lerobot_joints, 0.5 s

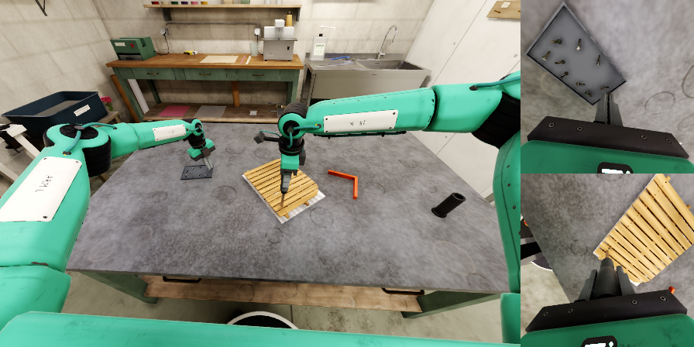R joints 110 25 -109 104 -75 76 -12, 542 -59 191, 1 0 -100, 100 -7 1, 34. L joints 92 28 -119 52 -60 67 64, 766 287 38, -2 -18 -98, 75 -65 10, 2. Torso joints 565. Base. Camera 138 5 600, 72 4 -69, 5 -100 0
{"right_j1.pos": 110.1, "right_j2.pos": 24.9, "right_j3.pos": -109.2, "right_j4.pos": 104.3, "right_j5.pos": -75.2, "right_j6.pos": 75.8, "right_j7.pos": -11.5, "right_grip.pos": 31, "left_j1.pos": 92.0, "left_j2.pos": 28.3, "left_j3.pos": -118.5, "left_j4.pos": 52.0, "left_j5.pos": -60.1, "left_j6.pos": 67.4, "left_j7.pos": 64.5, "left_grip.pos": 2, "t1.pos": 564.8, "forward.pos": 0.0, "left.pos": 0.0, "turn_left.pos": 0.0}

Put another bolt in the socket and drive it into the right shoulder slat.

{"right_j1.pos": 109.7, "right_j2.pos": 24.9, "right_j3.pos": -109.4, "right_j4.pos": 104.2, "right_j5.pos": -75.4, "right_j6.pos": 75.6, "right_j7.pos": -11.5, "right_grip.pos": 22, "left_j1.pos": 84.2, "left_j2.pos": 38.1, "left_j3.pos": -102.6, "left_j4.pos": 61.9, "left_j5.pos": -53.5, "left_j6.pos": 64.1, "left_j7.pos": 16.9, "left_grip.pos": 0, "t1.pos": 564.5, "forward.pos": 0.0, "left.pos": 0.0, "turn_left.pos": 0.0}
